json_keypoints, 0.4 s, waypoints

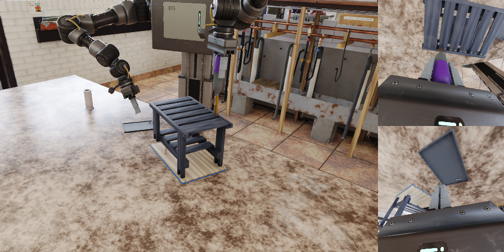R 395 -125 89, 8 45 -89, -91 -33 -25, 2. L 542 289 360, 3 -3 -100, -71 -71 0, 33. Base. Camera 1478 517 624, -85 -30 -44, -35 94 3
{"right": {"points": [384.9, -178.3, 195.9, 404.5, -120.9, 91.7, 384.6, -128.1, 86.3]}, "left": {"points": [538.3, 291.7, 479.9, 523.5, 269.9, 359.9, 560.8, 307.3, 360.1]}, "base": [0.0, 0.0, 0.000]}

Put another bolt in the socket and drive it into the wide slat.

{"right": {"points": [375.3, -178.1, 201.6, 394.1, -95.7, 115.8, 383.2, -108.2, 103.8]}, "left": {"points": [540.1, 291.3, 475.3, 535.4, 281.5, 355.4, 549.5, 295.7, 355.4]}, "base": [-0.1, -0.1, 0.001]}
